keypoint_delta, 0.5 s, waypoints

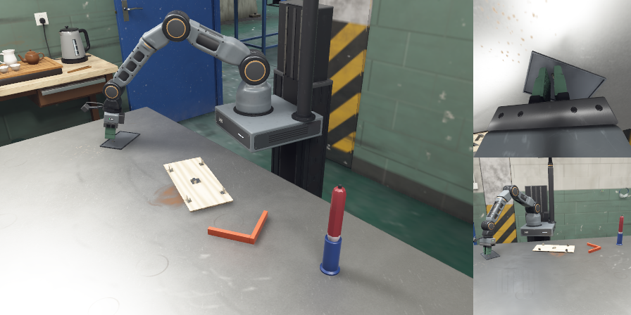R -509 682 1496, -22 97 -5, -22 0 98, 11. Base. Camera 1477, -1 47 88, 100 2 0

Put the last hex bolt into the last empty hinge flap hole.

R495516497496500500497500500 B500500500
